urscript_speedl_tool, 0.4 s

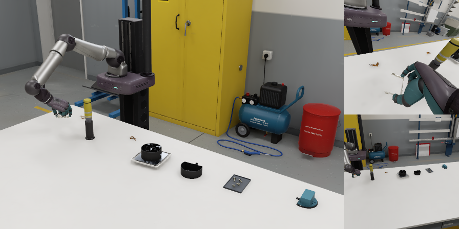R -564 801 1900, -3 92 38, 100 0 8, 34, tips 15 12 124, 16 77 126, 6 45 62, -10 43 56, -22 42 51. Base. Camera 880, 1 38 92, 100 -1 0

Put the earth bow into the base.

speedl(in_tool([0.127, 0.056, -0.133, 0.00, 0.00, 0.00]), a=5)
rq_move(205)
set_thumb([0.000, 0.000, 0.000])
set_index([0.000, 0.000, 0.000])
set_middle([0.000, 0.000, 0.000])
set_ring([0.000, 0.000, 0.000])
set_little([0.000, 0.000, 0.000])
set_base([0.000, 0.000, 0.000])
